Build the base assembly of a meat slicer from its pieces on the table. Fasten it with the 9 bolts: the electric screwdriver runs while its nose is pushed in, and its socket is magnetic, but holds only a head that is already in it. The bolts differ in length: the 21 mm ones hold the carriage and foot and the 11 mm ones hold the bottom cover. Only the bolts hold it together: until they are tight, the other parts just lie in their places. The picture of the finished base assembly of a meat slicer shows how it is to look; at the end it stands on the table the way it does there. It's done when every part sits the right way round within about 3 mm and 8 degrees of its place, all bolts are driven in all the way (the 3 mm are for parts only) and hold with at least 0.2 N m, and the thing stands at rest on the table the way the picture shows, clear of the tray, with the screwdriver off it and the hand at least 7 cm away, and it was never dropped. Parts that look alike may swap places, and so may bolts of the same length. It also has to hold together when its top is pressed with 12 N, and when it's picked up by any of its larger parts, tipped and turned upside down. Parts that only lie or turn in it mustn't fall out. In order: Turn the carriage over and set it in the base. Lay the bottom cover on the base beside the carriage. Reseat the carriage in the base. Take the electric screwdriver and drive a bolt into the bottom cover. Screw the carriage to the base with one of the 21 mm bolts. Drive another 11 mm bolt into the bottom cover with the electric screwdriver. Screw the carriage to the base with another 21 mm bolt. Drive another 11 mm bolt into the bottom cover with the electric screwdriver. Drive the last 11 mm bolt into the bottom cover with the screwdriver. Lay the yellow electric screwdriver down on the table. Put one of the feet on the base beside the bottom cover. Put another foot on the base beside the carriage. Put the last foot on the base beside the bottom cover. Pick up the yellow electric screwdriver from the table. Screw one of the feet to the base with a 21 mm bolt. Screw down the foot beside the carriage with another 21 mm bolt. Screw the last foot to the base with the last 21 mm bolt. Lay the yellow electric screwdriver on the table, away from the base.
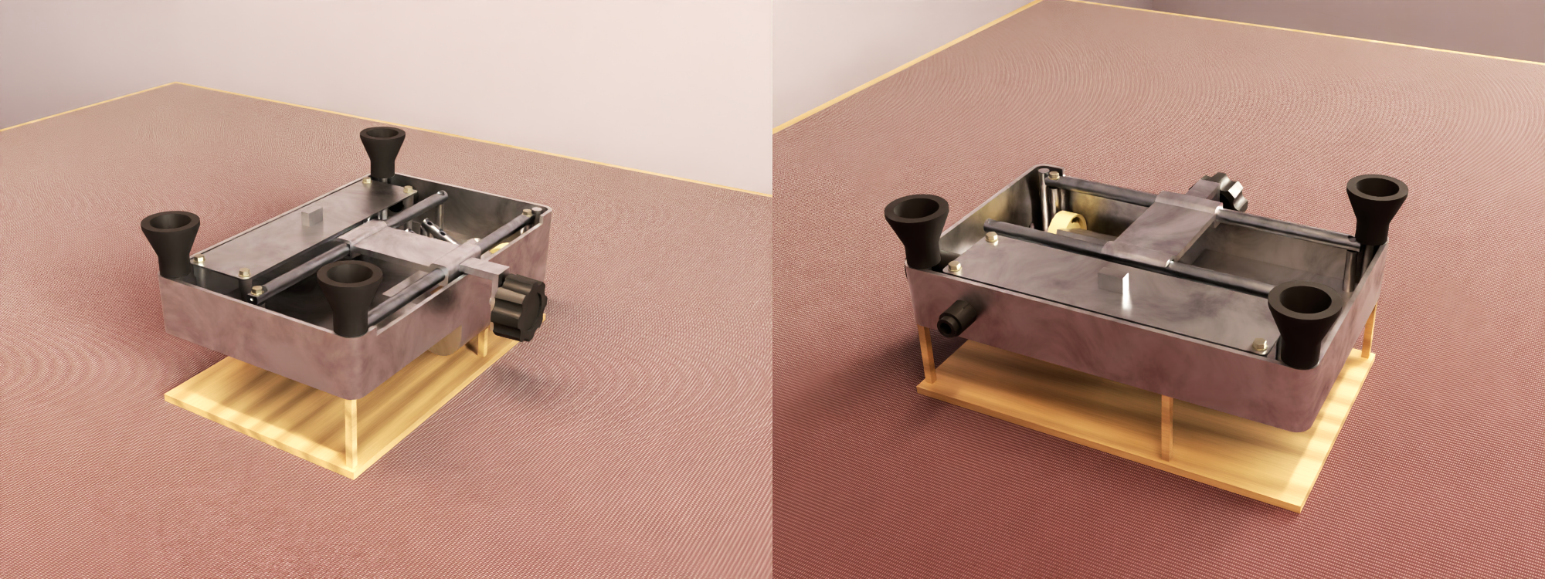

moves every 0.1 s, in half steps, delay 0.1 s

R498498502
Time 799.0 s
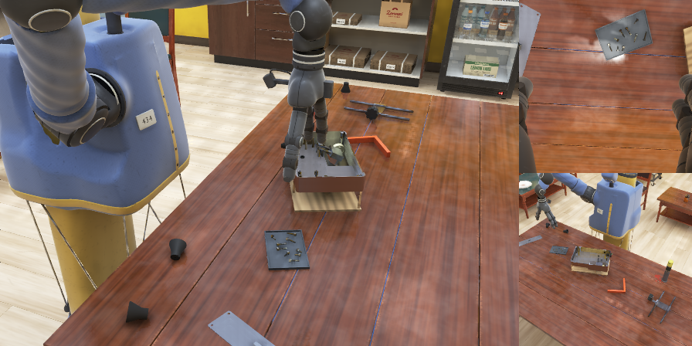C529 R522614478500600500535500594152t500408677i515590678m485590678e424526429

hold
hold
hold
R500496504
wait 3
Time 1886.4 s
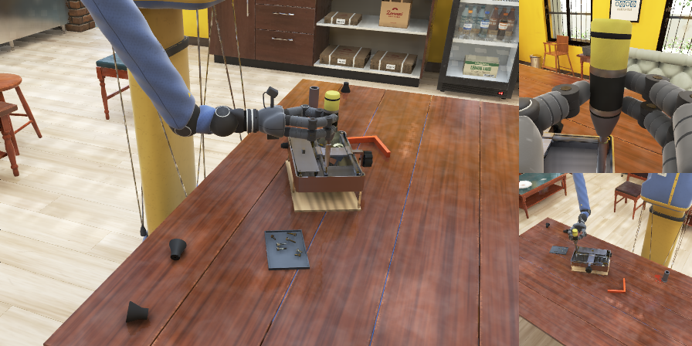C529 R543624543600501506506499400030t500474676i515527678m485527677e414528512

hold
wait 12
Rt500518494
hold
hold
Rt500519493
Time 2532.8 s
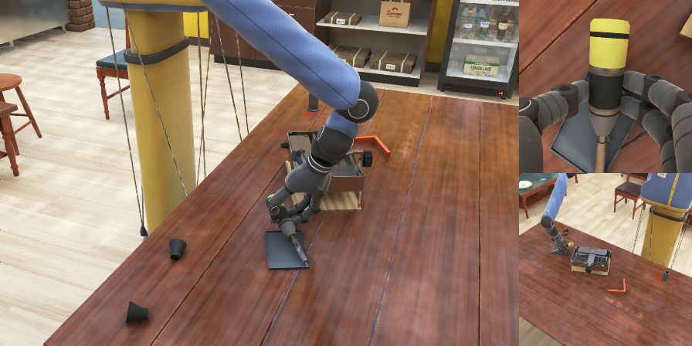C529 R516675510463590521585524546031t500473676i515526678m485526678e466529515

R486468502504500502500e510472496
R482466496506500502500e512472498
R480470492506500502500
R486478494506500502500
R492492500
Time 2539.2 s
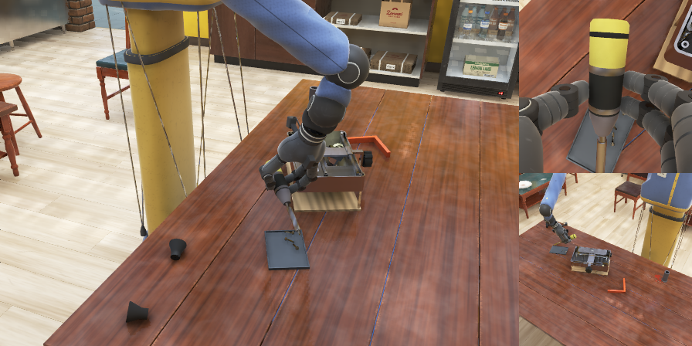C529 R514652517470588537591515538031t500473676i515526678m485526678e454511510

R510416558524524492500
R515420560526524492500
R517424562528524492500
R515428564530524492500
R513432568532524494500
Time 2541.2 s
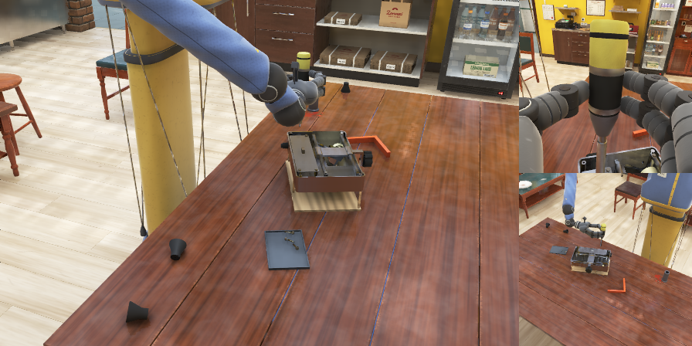C529 R530614591519502598598500481030t500473676i515526678m485526678e422527511

R484536518
R484522510
R490508506
hold
hold
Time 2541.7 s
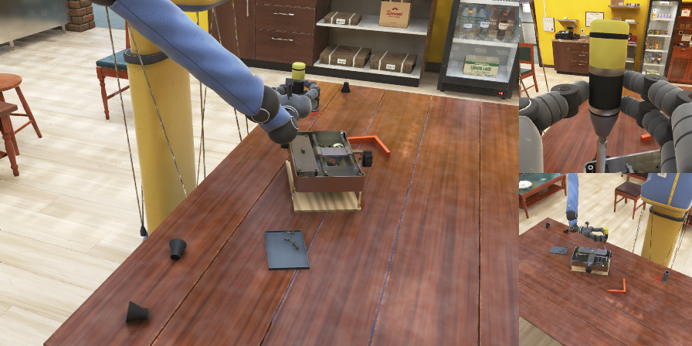C529 R527622595520496598598501480030t500473676i515526678m485526678e423533512

hold
Rt500521493
hold
hold
hold
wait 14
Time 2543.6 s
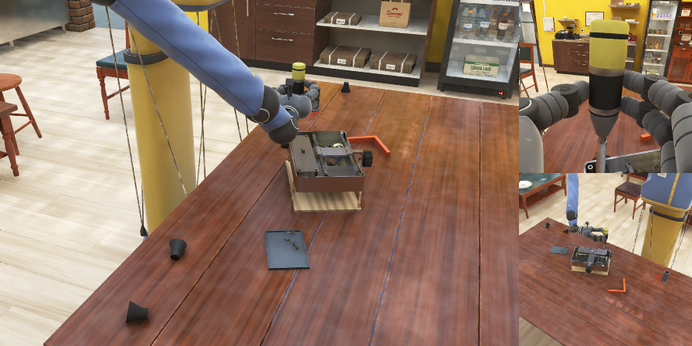C529 R527622595520497598598501480030t500473677i515526678m485526678e423533512

hold
hold
hold
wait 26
R498498504
R492502510500500498500
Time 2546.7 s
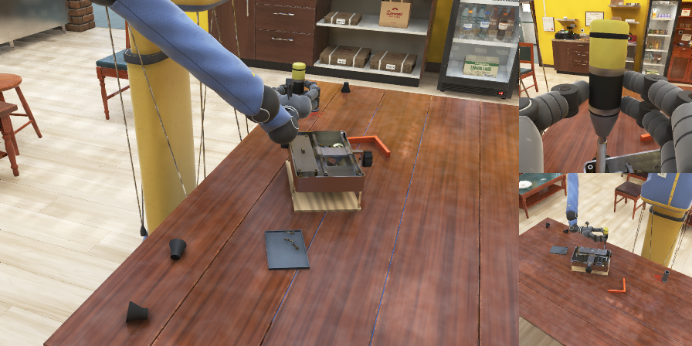C529 R527622595520497598598501480030t500473677i515526678m485526678e423533512

R484508518502500498500
R484510518
R490510510
R496504504m500483494
R498500502
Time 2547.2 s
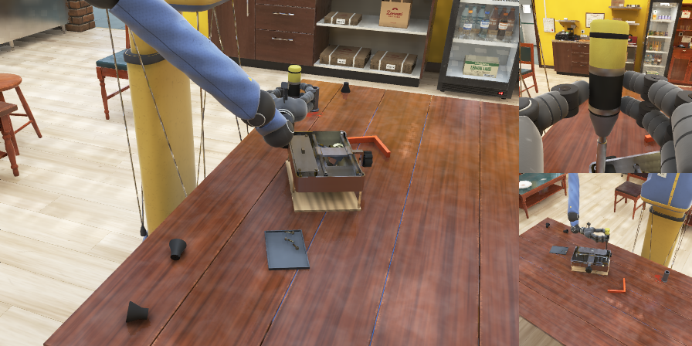C529 R524625598520495598598500480030t500473677i515526678m485526678e423535513

hold
hold
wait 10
R500496504
R502494504
hold
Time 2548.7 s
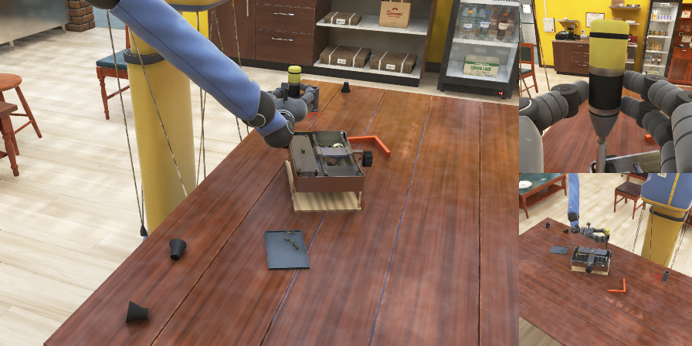C529 R525626598520495598598500480030t500473677i515526678m485526678e423535513

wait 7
Rt500521492
hold
hold
hold
hold
hold
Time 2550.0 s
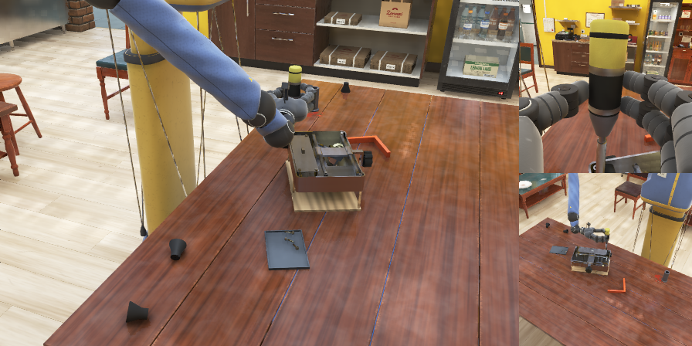C529 R525625598520496598598500480030t500473677i515526678m485526678e423535513

hold
hold
R498496504
hold
R498498504
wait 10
Rm500484495
hold
hold
hold
hold
hold
hold
R500494502
hold
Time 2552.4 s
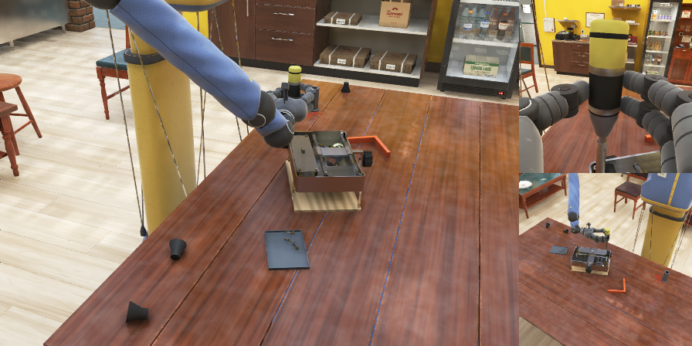C529 R525626598520496598598500480030t500473677i515526678m485526678e423535513

hold
hold
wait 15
R498498502
R498502502
R498508504
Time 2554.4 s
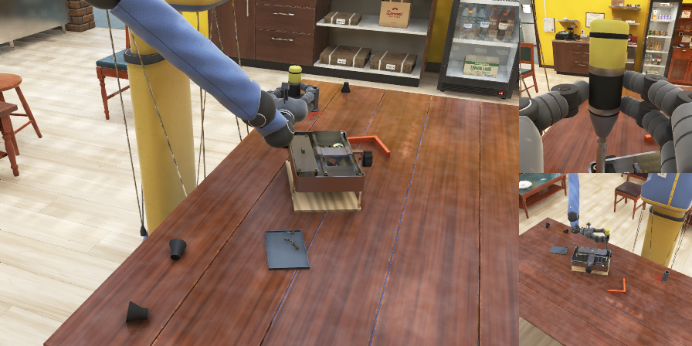C529 R525626598520496598598500480030t500473677i515526678m485526678e423535513

R498510504e504516498
R498508502
R500502502
R498496502
hold
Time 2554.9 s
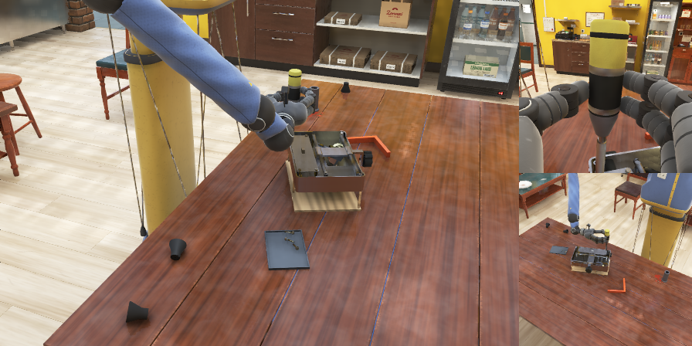C529 R525628598520495598598500480030t500473677i515526678m485526678e424537513

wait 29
R498498504
R498504504
R498510504
R498510502
hold
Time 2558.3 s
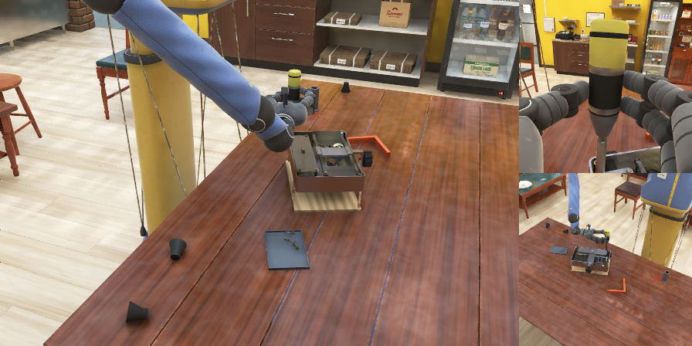C529 R525629598520495598598500480030t500473677i515526678m485526678e424538513

hold
hold
hold
hold
hold
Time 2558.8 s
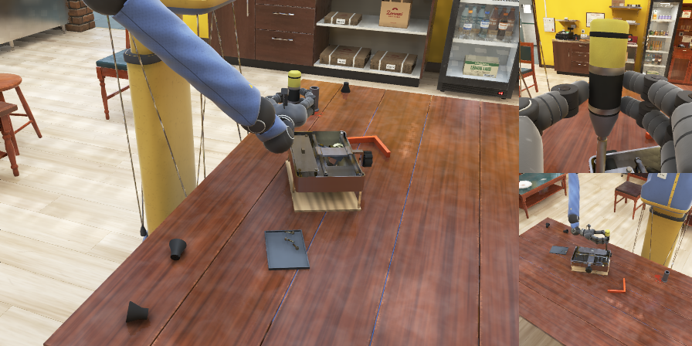C529 R525629598520495598598500480030t500473677i515526678m485526678e424538513

hold
hold
hold
R500498502
R500496502
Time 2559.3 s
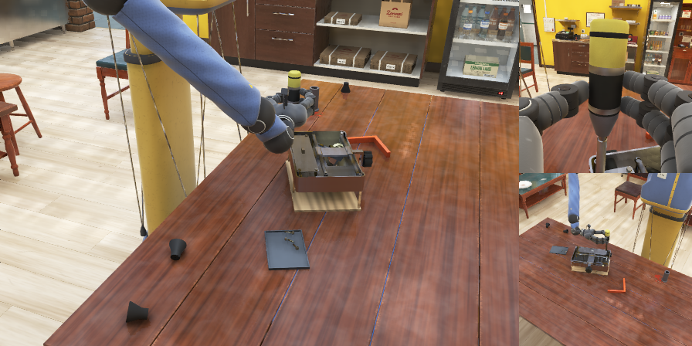C529 R525629598520495598598500480030t500473677i515526678m485526678e425538513

R498496502
hold
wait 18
R498498502
hold
R498496502
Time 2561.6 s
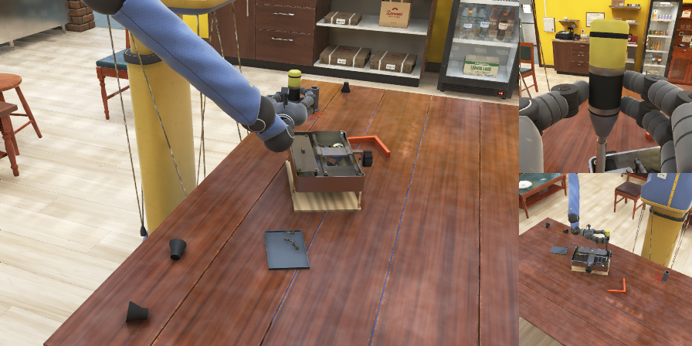C529 R525629598520495598598500480030t500473677i515526678m485526678e424537513

R498498502t500519493i500484494m500485495
Rt500509497i500493498m500493498
Rt500499500i500501500m500501500
Rt500498500i500502500m500502500
Rt500497500i500503500m500503500
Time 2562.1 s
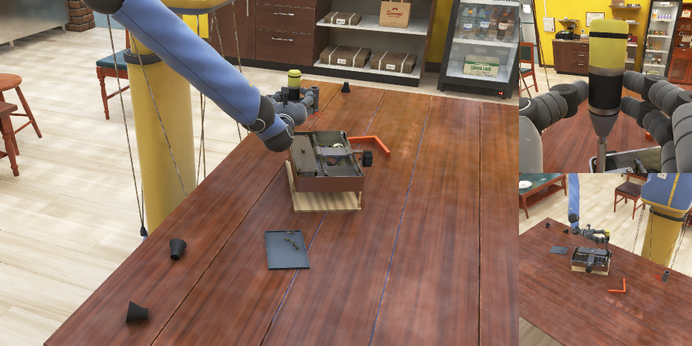C529 R525629598520495598598500480033t500471677i515527678m485527678e424537513

Rt500497500i500504500m500503500
Rt500497500m500503500
hold
hold
hold
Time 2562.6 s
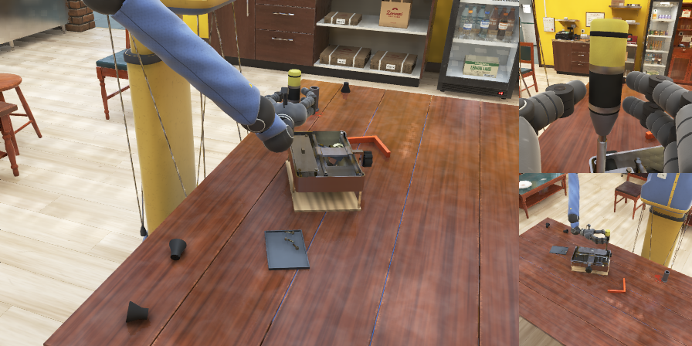C529 R525629598520495598598500480041t500467677i515531678m485531678e424537513

hold
hold
hold
hold
hold
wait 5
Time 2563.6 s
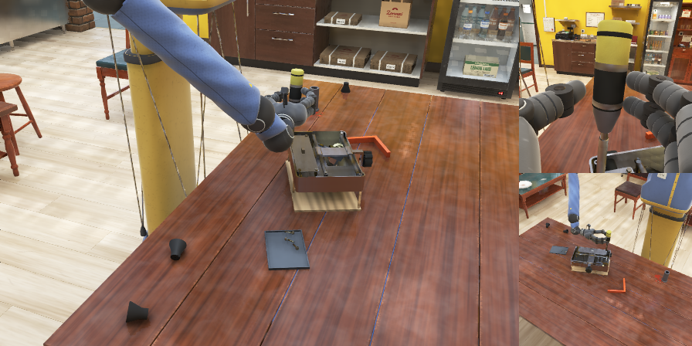C529 R525629598520495598598500480042t500467677i515531678m485531678e424537513

hold
hold
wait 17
R500498504498500500500
R504496510492500504500
R506496514486500506500
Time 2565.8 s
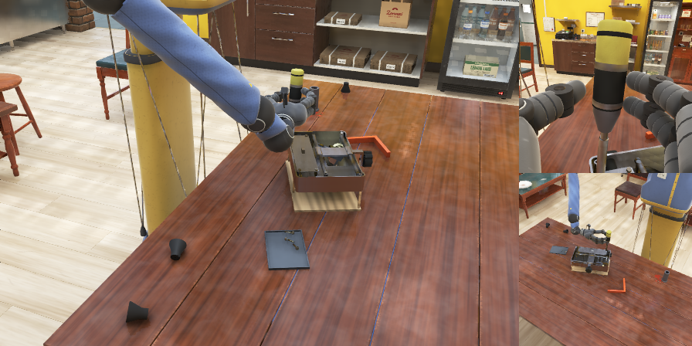C529 R525629598520496598598500480042t500467677i515531678m485531678e424537513

R504496516482500506500
R502498512484500504500
R500498508
hold
hold
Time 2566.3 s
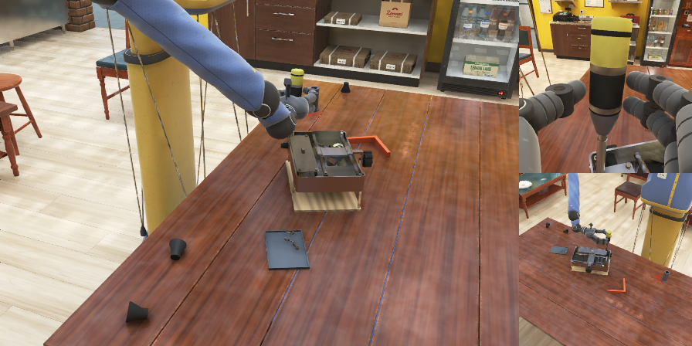C529 R526629601520508598598502480042t500467677i515531678m485531678e424533512

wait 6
Rt500503500i500497500m500497500
Rt500506500i500495500m500495500
Ri500495500m500495500
Rt500506500i500495500m500495500
Rt500503499i500498499m500498499
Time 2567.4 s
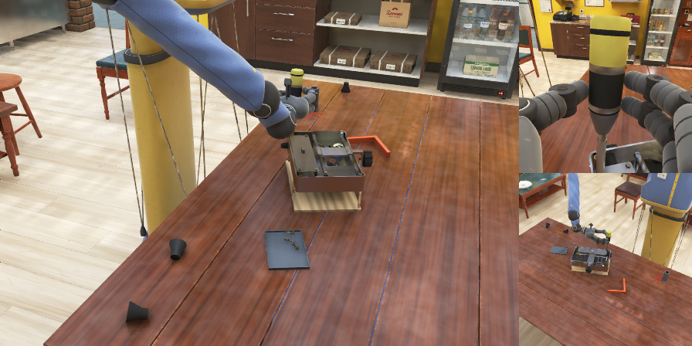C529 R526629601520508598598502480034t500471677i515528678m485528678e424533512

Rt500511497i500492498m500492498
Rt500518493i500486496m500486496
Rt500522491i500483494m500483494
Rm500484495
Rt500521492i500482494m500483494
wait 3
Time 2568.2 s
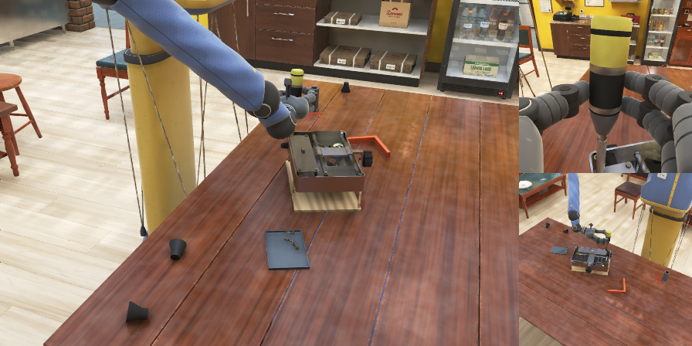C529 R526629601520508598598502480030t500473676i515527678m485527678e424533512

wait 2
R496498500502500498500
R494498496506500496500
R492500494508500494500
R492500494508500494500
R494500496506500494500
hold
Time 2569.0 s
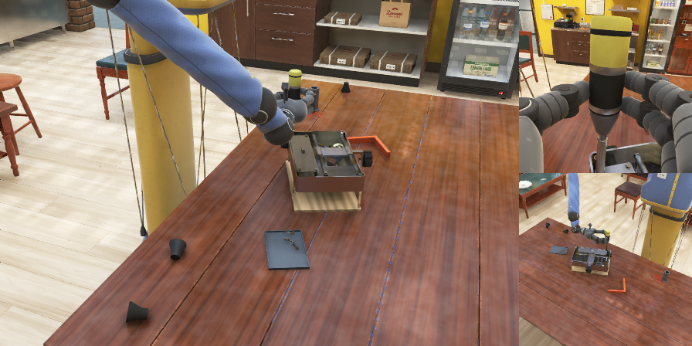C529 R525629599520502598598499480030t500473676i515527678m485527678e424535512

R498498502
Rm500483495
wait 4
R498500502
hold
R500500504
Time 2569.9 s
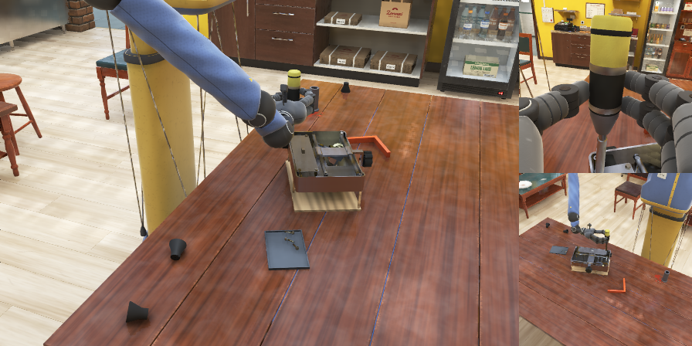C529 R524629599520500598598498480030t500473676i515527678m485527678e423535512

R500500504
hold
R498502502
hold
hold
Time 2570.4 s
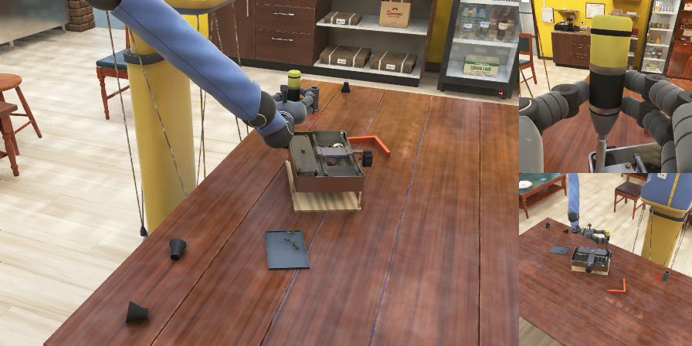C529 R524630599520500598598498480030t500473676i515527678m485527678e424536512

hold
hold
hold
hold
hold
